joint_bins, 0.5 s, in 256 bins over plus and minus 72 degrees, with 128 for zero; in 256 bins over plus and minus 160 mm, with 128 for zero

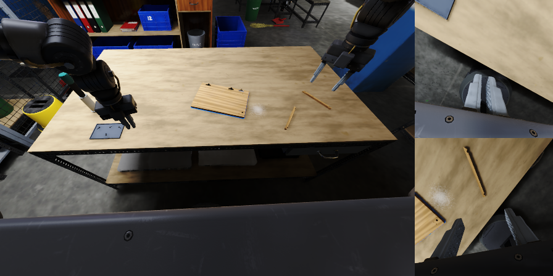R joints 131 43 -135 83 -80 30 -15, 546 -455 265, 0 0 -100, -69 -72 0, 66. L joints 115 39 -118 117 -72 12 2, 473 283 151, 0 1 -100, 28 -96 -1, 9. Torso joints 658. Base. Camera 120 -3 580, 54 -3 -84, -5 -100 0

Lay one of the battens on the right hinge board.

130 132 128 131 126 126 128 154 127 125 129 126 128 129 126 23 128 196 119 99
